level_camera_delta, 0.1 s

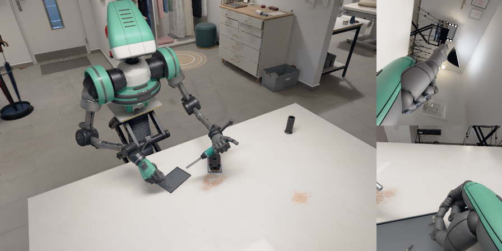R -147 931 886, 65 76 3, 29 -21 -93, 0, tips 18 40 106, 19 52 108, 7 44 67, -10 42 60, -21 41 54. L 109 732 913, -32 -69 -64, -52 -44 73, 0, tips 66 -94 80, 22 -38 68, 5 -36 69, -11 -31 64, -27 -38 71. Base. Camera 1738, -2 58 82, 100 4 0

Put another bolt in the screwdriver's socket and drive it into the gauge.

R494498500501516490500t500502499i500498499m500500500r500500500l500500500 L501502499500500502500t498499500i500498496m500497496r499497496l500500498 B500500500
